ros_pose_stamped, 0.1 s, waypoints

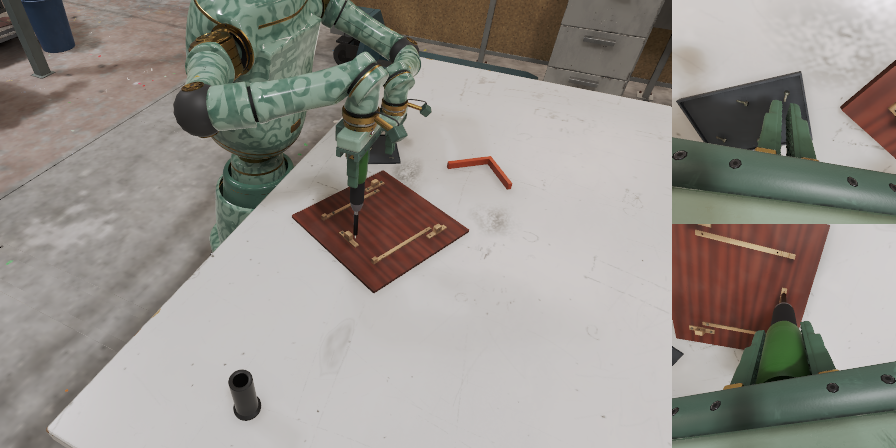R 515 -351 209, -1 0 -100, -1 -100 0, 36. L 456 22 35, -1 0 -100, 3 -100 0, 7. Base. Camera 815 -1074 792, -32 66 -68, 90 44 0
right_pose: {position: {x: 0.5146, y: -0.3509, z: 0.2094}, orientation: {x: -1.000, y: 0.005, z: 0.003, w: 0.000}}
right_gripper: {position: 0.0364}
left_pose: {position: {x: 0.4558, y: 0.0224, z: 0.0355}, orientation: {x: 1.000, y: 0.014, z: -0.003, w: 0.001}}
left_gripper: {position: 0.0070}
base: {forward: 0.0000, left: 0.0000, turn_left: 0.000}

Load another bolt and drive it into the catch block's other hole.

right_pose: {position: {x: 0.5149, y: -0.3512, z: 0.2009}, orientation: {x: -1.000, y: 0.002, z: 0.000, w: 0.005}}
right_gripper: {position: 0.0008}
left_pose: {position: {x: 0.4556, y: 0.0219, z: 0.0271}, orientation: {x: 1.000, y: 0.014, z: -0.003, w: 0.001}}
left_gripper: {position: 0.0085}
base: {forward: 0.0000, left: -0.0002, turn_left: 0.000}
